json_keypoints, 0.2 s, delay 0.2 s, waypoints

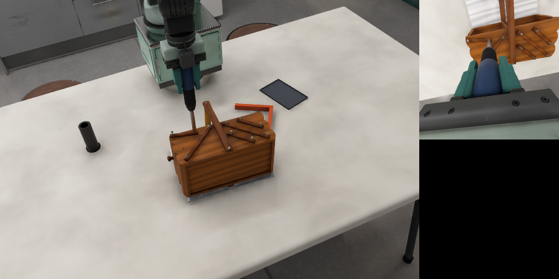R 467 -122 323, 2 -1 -100, 9 100 -1, 35. Camera 1240 -337 920, -67 22 -70, 39 92 -8
{"arm": {"points": [464.2, -120.9, 443.0, 464.5, -149.0, 323.2, 469.6, -94.6, 322.9]}}

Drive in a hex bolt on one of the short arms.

{"arm": {"points": [466.1, -115.5, 437.0, 466.4, -128.1, 317.2, 468.2, -107.7, 316.9]}}
